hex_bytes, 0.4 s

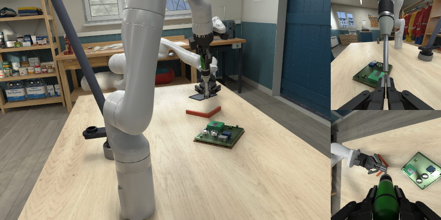R 146 204 1091, 11 88 46, 18 44 -88, 37. L 167 378 1201, -18 23 -95, -98 0 19, 2. Camera 1265, -2 34 94, 100 7 0

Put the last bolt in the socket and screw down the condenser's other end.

800800800800800800AB18257F38187FD8737F2FFF
